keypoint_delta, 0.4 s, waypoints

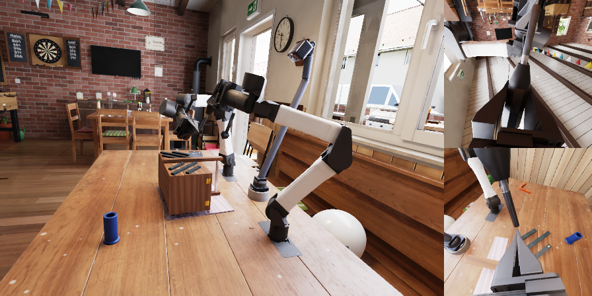R -87 169 919, 45 47 -76, -77 -24 -60, 0. L -33 52 899, -59 -16 79, -75 -25 -61, 34. Camera 483, 2 24 97, 100 -7 0

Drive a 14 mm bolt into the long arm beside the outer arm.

R508496542464523498463522501 L499499500508503507490498493
